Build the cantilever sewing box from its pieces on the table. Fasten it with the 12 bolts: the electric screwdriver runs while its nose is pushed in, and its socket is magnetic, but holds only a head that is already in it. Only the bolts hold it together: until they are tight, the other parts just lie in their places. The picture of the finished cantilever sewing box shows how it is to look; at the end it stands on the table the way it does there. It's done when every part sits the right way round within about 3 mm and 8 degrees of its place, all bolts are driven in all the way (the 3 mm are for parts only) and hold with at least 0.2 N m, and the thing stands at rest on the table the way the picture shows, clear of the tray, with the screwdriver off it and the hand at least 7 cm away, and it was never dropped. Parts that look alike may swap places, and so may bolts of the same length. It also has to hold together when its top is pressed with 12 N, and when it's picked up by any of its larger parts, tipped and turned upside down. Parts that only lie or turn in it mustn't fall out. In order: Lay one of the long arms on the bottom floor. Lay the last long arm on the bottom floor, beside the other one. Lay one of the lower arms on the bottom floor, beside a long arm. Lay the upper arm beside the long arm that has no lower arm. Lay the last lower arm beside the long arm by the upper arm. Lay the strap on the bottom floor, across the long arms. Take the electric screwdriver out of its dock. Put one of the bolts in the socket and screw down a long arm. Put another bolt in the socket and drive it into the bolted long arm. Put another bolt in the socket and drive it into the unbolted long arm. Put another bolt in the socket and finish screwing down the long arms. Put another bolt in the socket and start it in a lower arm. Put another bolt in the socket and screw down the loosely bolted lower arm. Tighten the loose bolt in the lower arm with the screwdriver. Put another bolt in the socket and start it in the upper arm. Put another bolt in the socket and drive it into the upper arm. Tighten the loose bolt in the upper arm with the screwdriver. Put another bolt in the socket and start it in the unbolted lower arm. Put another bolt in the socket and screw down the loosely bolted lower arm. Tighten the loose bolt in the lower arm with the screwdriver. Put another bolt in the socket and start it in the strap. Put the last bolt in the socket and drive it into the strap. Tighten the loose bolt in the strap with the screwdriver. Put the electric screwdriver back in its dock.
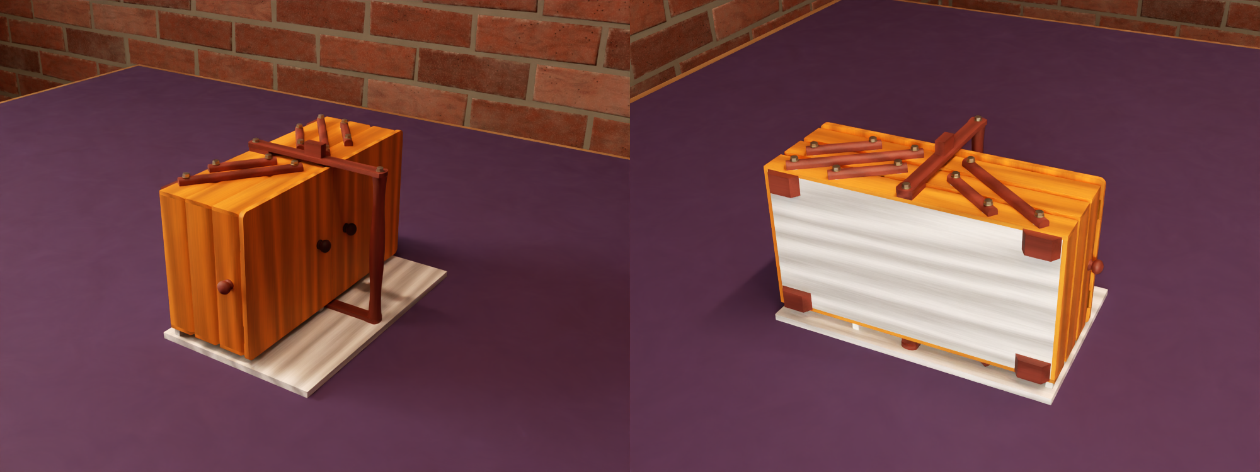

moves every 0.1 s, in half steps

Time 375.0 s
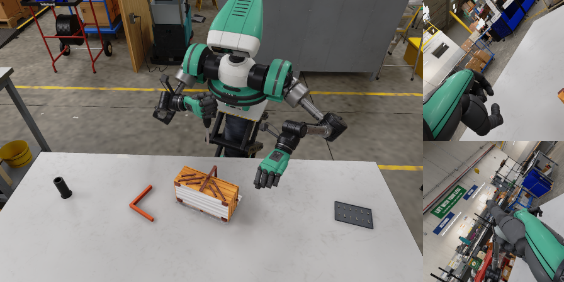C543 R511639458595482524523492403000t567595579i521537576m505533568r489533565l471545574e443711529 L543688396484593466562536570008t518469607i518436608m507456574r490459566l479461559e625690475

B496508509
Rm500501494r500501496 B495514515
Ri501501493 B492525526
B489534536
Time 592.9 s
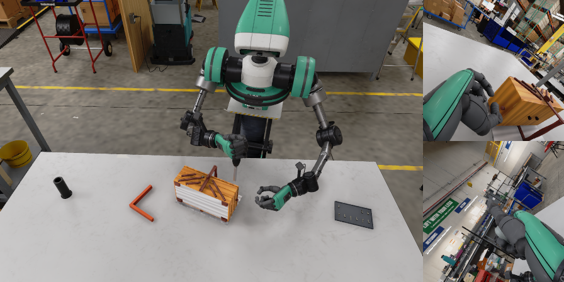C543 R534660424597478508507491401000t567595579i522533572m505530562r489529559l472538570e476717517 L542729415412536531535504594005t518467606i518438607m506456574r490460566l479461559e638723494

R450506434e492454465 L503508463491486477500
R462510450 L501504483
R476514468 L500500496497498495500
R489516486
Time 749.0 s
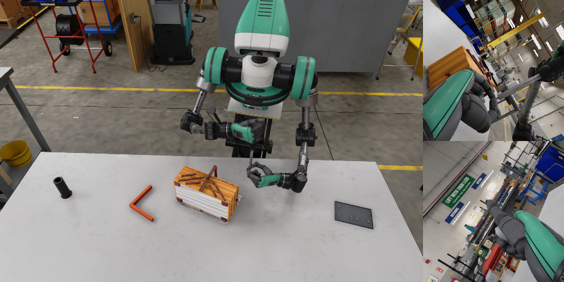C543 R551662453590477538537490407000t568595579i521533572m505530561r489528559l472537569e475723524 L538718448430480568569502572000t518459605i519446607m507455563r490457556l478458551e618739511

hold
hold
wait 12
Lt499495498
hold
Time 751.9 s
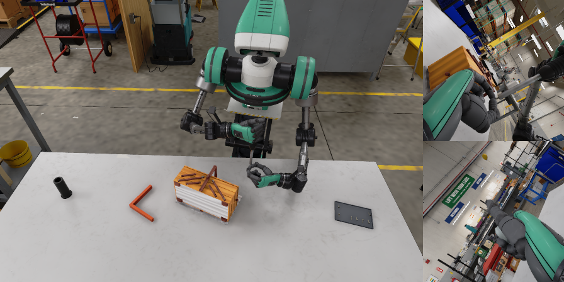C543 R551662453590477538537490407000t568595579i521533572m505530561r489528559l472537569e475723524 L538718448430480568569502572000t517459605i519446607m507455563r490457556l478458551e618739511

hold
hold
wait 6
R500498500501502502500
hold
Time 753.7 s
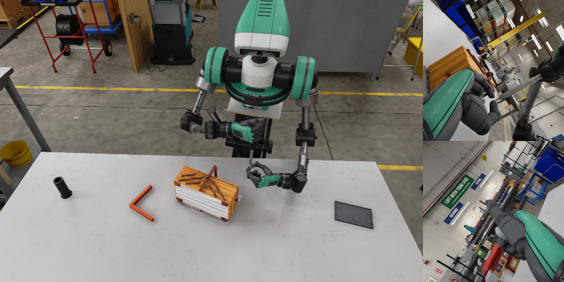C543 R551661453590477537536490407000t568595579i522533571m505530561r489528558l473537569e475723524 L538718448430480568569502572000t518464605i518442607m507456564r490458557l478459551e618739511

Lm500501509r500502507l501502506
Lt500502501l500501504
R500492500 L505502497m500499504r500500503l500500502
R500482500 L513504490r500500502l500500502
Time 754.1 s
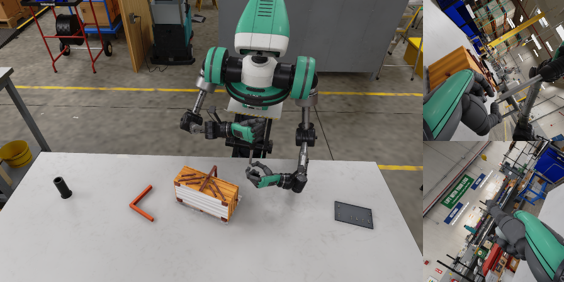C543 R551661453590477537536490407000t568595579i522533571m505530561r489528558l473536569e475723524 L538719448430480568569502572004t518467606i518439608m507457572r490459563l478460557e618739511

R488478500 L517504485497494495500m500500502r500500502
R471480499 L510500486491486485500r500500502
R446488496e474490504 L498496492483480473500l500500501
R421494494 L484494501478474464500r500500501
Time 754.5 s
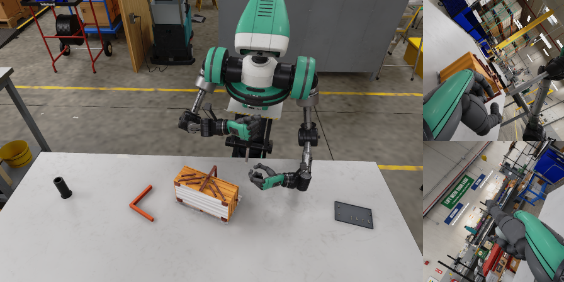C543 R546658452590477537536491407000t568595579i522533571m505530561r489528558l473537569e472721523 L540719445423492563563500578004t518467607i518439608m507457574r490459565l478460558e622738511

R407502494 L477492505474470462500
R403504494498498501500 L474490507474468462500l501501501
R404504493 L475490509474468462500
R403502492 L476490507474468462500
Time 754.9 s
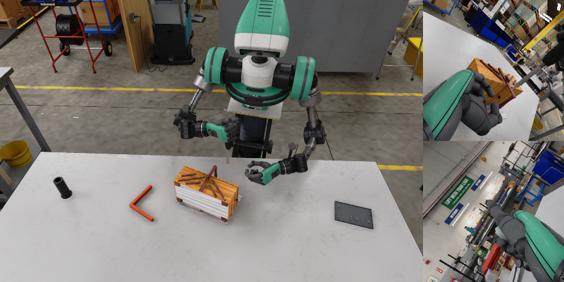C543 R526659450590478537536490407000t568595579i522533571m505530561r489528558l473537569e466719526 L534719445413525543544500590004t518467607i518439608m507457574r490459566l479461560e630737513

R404502489 L478492506477472467500
R404502489 L483492503483480476500
R403502492 L490496504491488485500
R404502493e474472500 L497498502496494493500
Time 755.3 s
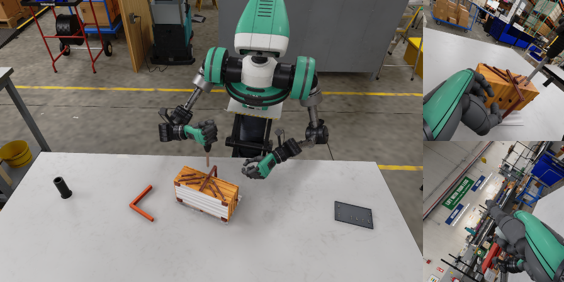C543 R505660448590478537536490407000t568595579i522533571m505530561r489528558l473537568e462716526 L531719445414545526531504595004t518467607i518439608m507457574r490460566l479461560e631736513

R407502494
R409502493
R420506493
R440510495
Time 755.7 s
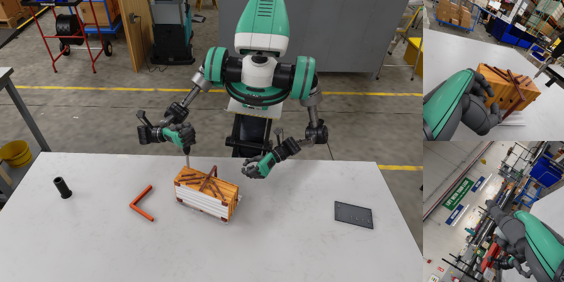C543 R488660446590478537536490407000t568595579i522533571m505530561r489528557l473537568e457710525 L531719445415546524530505595004t518467607i518439608m507457574r490460566l479461560e631736513

R466514498
R486516499
R498514501
R503508501
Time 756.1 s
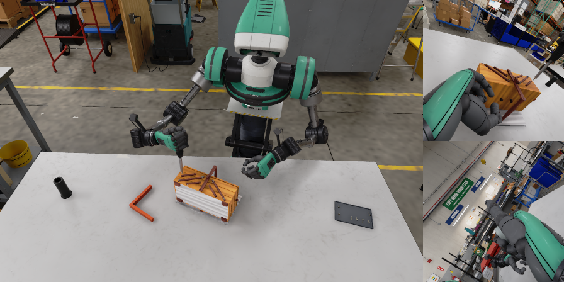C543 R482664446590478538536490407000t568595579i522533571m505530561r489528557l473537568e457709524 L531719445415546525530505595004t518467607i518439608m507457574r490460566l479461560e631736513

hold
hold
hold
hold
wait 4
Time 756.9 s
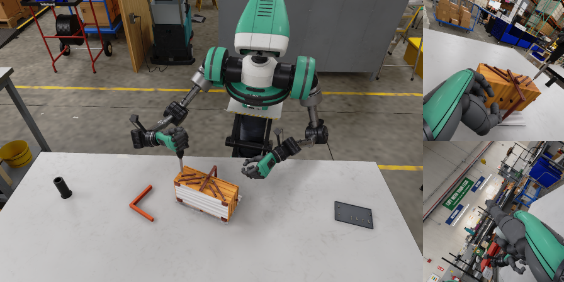C543 R482664446590478538536490407000t568595579i522533571m505530561r489528557l473537568e457709524 L531719445415546525530505595004t518467607i518439608m507457574r490460566l479461560e631736513

hold
hold
hold
hold
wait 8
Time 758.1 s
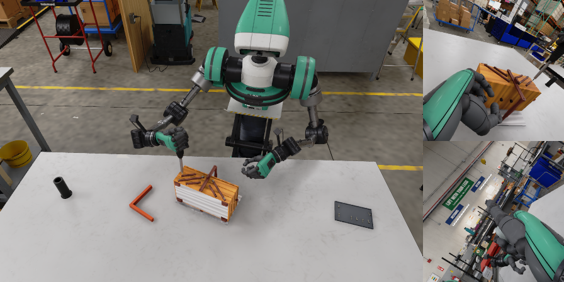C543 R482664446590478538536490407000t568595579i522533571m505530561r489528557l473537568e457709524 L531719445415546525530505595004t518467607i518439608m507457574r490460566l479461560e631736513

hold
hold
hold
hold
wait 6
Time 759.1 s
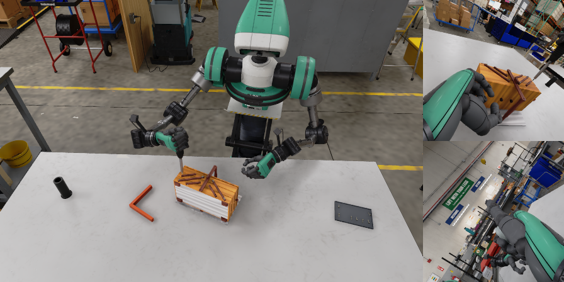C543 R482664446590478538536490407000t568595579i522533571m505530561r489528557l473537568e457709524 L531719445415546525530505595004t518467607i518439608m507457574r490460566l479461560e631736513

hold
hold
hold
hold
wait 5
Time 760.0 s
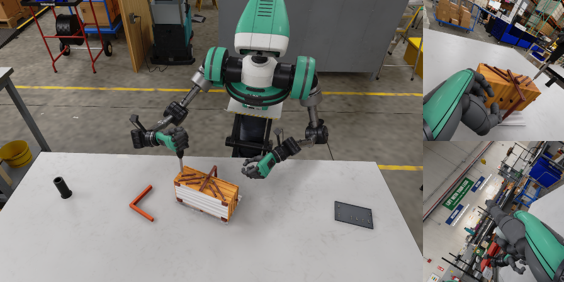C543 R482664446590478538536490407000t568595579i522533571m505530561r489528557l473537568e457709524 L531719445415546525530505595004t518467607i518439608m507457574r490460566l479461560e631736513

hold
hold
hold
hold
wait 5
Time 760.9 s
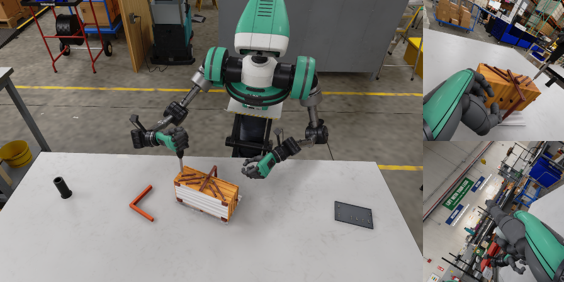C543 R482664446590478538536490407000t568595579i522533571m505530561r489528557l473537568e457709524 L531719445415546525530505595004t518467607i518439608m507457574r490460566l479461560e631736513

hold
hold
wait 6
R502500499
hold
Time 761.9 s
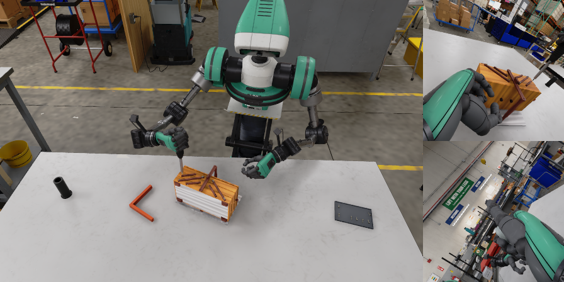C543 R482665445590478538536490407000t568595579i522533571m505530561r489528557l473537568e457709524 L531719445415546525530505595004t518467607i518439608m507457574r490460566l479461560e631736513

R503500498
hold
R503500501
hold
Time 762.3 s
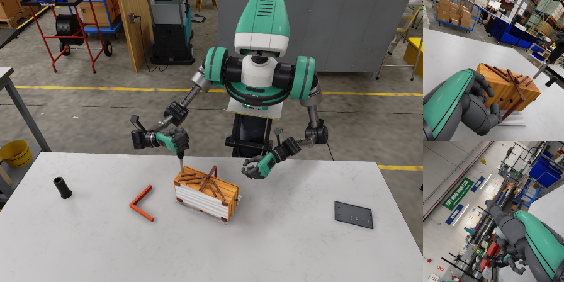C543 R482665445590478538536490407000t568595579i522533571m505530561r489528557l473537568e457709524 L531719445415546525530505595004t518467607i518439608m507457574r490460566l479461560e631736513

hold
R500498500
hold
hold
hold
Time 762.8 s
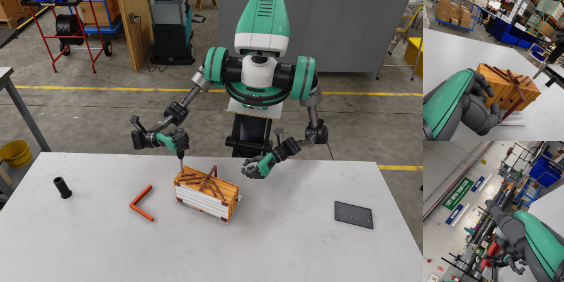C543 R482665445590478538536490407000t568595579i522533571m505530561r489528557l473537568e457709524 L531719445415546525530505595004t518467607i518439608m507457574r490460566l479461560e631736513

R501498502
hold
hold
hold
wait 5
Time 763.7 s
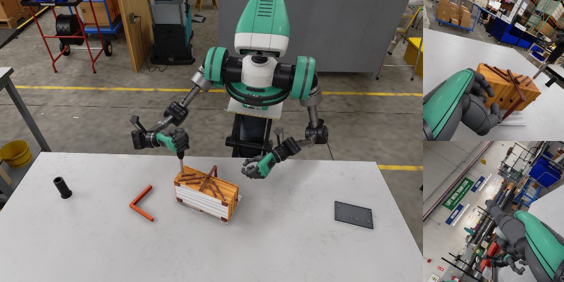C543 R482665445590478538536490407000t568595579i522533571m505530561r489528557l473537568e457709524 L531719445415546525530505595004t518467607i518439608m507457574r490460566l479461560e631736513

hold
hold
hold
hold
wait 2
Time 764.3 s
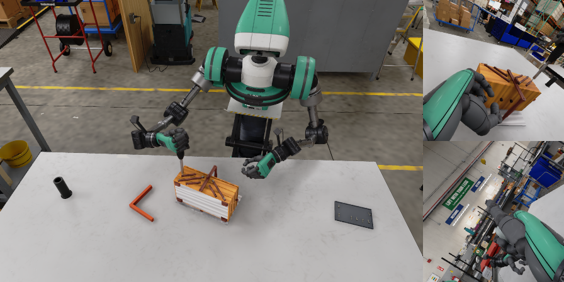C543 R482665445590478538536490407000t568595579i522533571m505530561r489528557l473537568e457709524 L531719445415546525530505595004t518467607i518439608m507457574r490460566l479461560e631736513

hold
hold
hold
hold
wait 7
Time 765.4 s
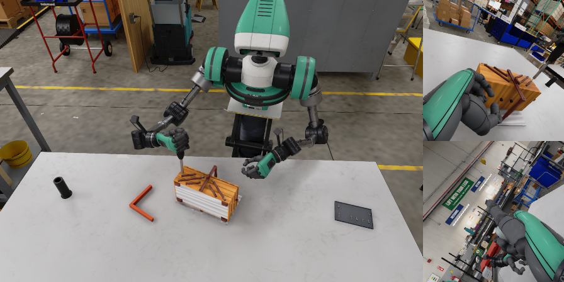C543 R482665445590478538536490407000t568595579i522533571m505530561r489528557l473537568e457709524 L531719445415546525530505595004t518467607i518439608m507457574r490460566l479461560e631736513

hold
hold
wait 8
R501500502
R501504502
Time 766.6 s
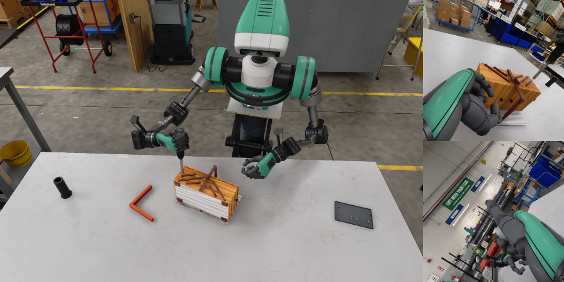C543 R482665445590478538536490407000t568595579i522533571m505530561r489528557l473537568e457709524 L531719445415546525530505595004t518467607i518439608m507457574r490460566l479461560e631736513

R503506501
hold
hold
R501498502
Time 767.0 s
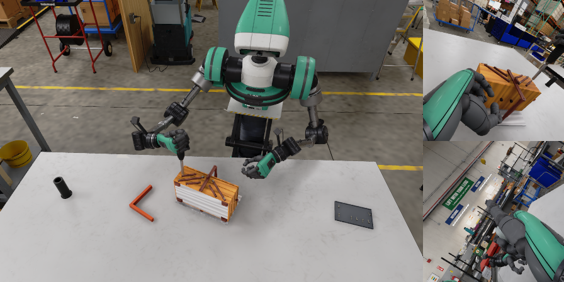C543 R483666445590478538536490407000t568595579i522533571m505530561r489528557l473537568e458710524 L531719445415546525530505595004t518467607i518439608m507457574r490460566l479461560e631736513

R499500503
hold
hold
hold
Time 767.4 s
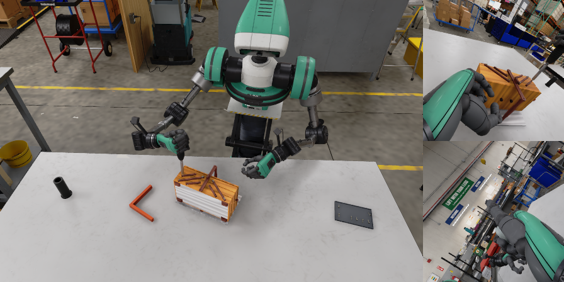C543 R482667445590478538536490407000t568595579i522533571m505530561r489528557l473537568e458710524 L531719445415546525530505595004t518467607i518439608m507457574r490460566l479461560e631736513

hold
hold
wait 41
R502502499
hold
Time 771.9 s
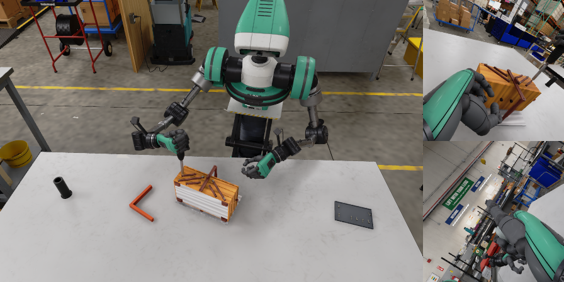C543 R482667445590478538536490407000t568595579i522533571m505530561r489528557l473537568e458710524 L531719445415546525530505595004t518467607i518439608m507457574r490460566l479461560e631736513

R501502502
R501500502
R501502502
hold
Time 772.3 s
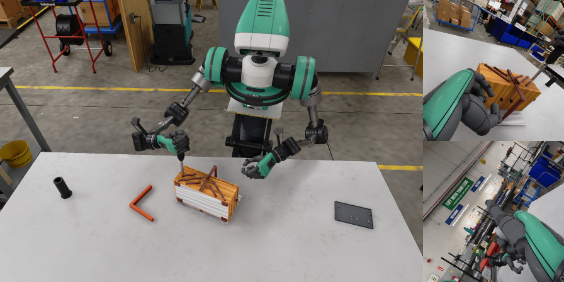C543 R483668445590478538536490407000t568595579i522533571m505530561r489528557l473537568e458710524 L531719445415546525530505595004t518467607i518439608m507457574r490460566l479461560e631736513

hold
R500500500
hold
hold
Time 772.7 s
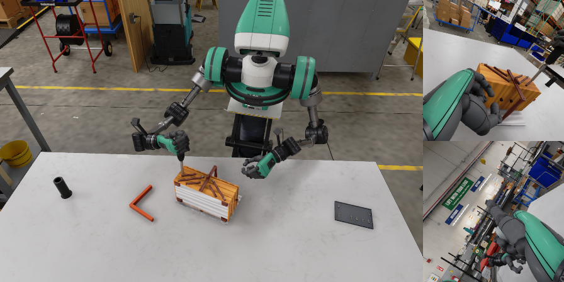C543 R482668445590478538536490407000t568595579i522533571m505530561r489528557l473537568e458710524 L531719445415546525530505595004t518467607i518439608m507457574r490460566l479461560e631736513

hold
hold
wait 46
R501504502
R501506502
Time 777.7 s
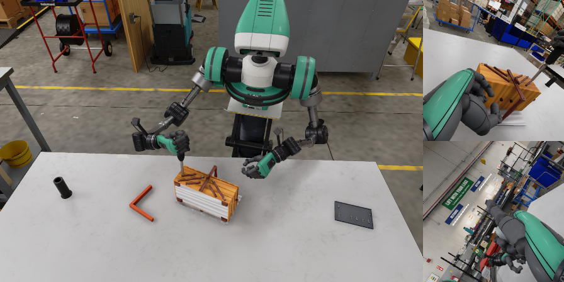C543 R483668445590478538536490407000t568595579i522533571m505530561r489528557l473537568e458710524 L531719445414546525530505595004t518467607i518439608m507457574r490460566l479461560e631736513

R501510502
R500510500
hold
hold
